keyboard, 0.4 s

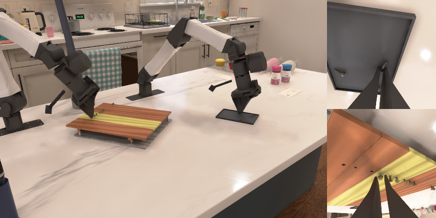R -282 393 948, 52 81 26, -46 2 89, 10. L 296 432 1043, 26 95 -18, 57 0 82, 6. Camera 1209, -1 37 93, 100 3 0

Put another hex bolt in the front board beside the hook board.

L> r2 x3
